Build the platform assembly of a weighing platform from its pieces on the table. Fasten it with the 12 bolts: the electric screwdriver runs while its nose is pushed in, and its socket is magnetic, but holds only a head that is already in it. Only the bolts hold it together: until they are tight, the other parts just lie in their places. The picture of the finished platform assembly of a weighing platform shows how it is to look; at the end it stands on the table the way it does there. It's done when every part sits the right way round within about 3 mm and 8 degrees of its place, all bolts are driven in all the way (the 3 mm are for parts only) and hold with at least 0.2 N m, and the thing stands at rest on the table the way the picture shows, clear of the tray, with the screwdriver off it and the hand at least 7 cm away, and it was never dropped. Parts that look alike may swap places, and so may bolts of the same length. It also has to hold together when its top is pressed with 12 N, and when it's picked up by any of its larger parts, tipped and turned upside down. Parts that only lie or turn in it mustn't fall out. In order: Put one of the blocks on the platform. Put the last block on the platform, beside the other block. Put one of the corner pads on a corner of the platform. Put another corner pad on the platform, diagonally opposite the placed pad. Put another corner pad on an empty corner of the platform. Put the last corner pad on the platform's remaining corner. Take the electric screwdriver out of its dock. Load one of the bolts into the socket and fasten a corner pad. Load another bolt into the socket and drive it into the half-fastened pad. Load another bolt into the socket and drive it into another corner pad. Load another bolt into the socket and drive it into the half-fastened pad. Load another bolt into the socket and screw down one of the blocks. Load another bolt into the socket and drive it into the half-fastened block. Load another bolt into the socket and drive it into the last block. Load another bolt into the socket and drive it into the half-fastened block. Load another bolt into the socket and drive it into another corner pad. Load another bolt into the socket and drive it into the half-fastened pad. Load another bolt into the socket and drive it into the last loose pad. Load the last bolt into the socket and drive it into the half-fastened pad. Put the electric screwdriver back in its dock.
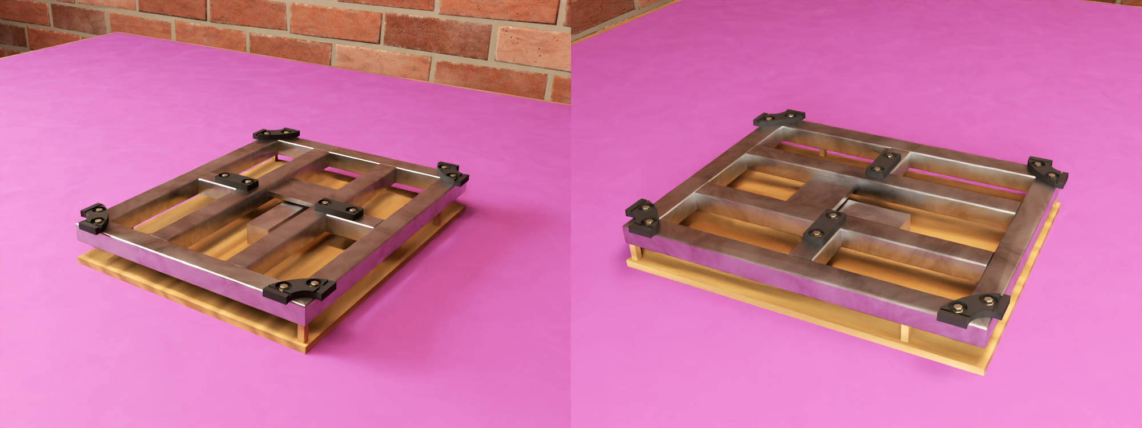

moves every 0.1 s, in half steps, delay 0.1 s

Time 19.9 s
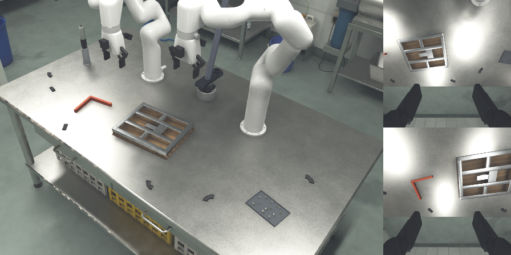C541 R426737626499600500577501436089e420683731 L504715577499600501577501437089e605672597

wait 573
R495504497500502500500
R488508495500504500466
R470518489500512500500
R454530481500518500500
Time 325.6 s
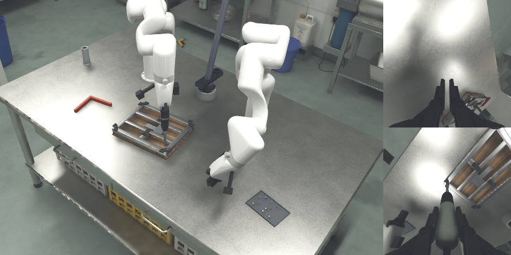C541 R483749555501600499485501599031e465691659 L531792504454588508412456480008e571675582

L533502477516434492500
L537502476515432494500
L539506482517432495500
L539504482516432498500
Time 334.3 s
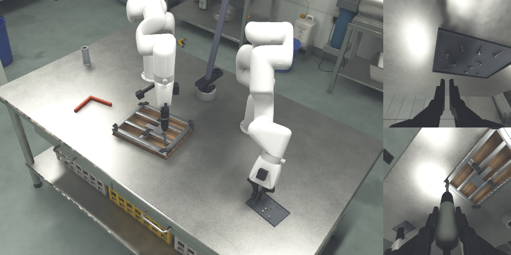C541 R483749555501600499485501599031e464691659 L574798491474589463583501444008e574674583

R485512500 L517516527500504500500
R489510499 L520518530500504500500
R496506499 L516520523e493502496
R498506501 L509516510500502500500
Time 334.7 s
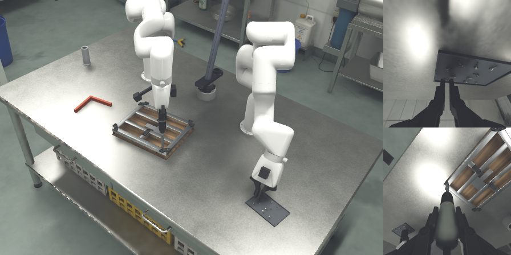C541 R480751555501600499485501599031e464690660 L577801496473589463581501442008e575674583

R498504499 L503516505
R500504500 L502512501
R500504500 L498510499
L500508500
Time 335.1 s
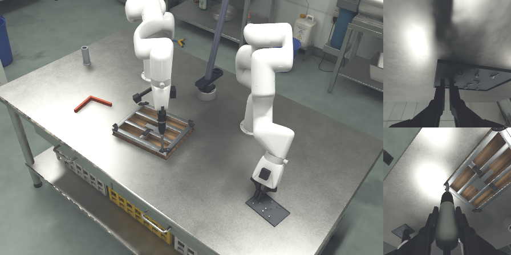C541 R480753555501600499485501599031e463690660 L578804497473589464581501441008e573675581

R500504500 L500504500
L500504500
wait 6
L500506500
hold
hold
L500506500500500500495
hold
hold
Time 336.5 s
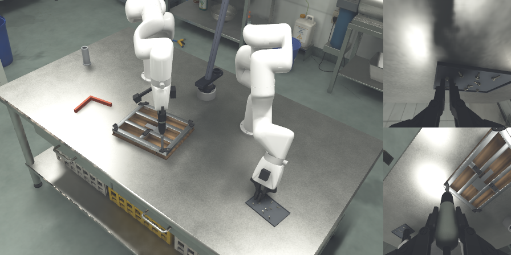C541 R480753555501600499485501599031e463690660 L578805497473589464581501441008e572675580

hold
hold
hold
hold
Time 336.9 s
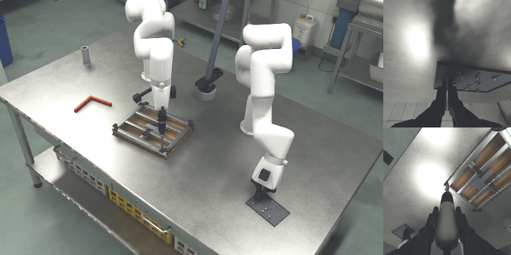C541 R480753555501600499485501599031e463690660 L578805497473589464581501441002e572675580

hold
hold
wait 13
R501502502
R501498502 L500500500
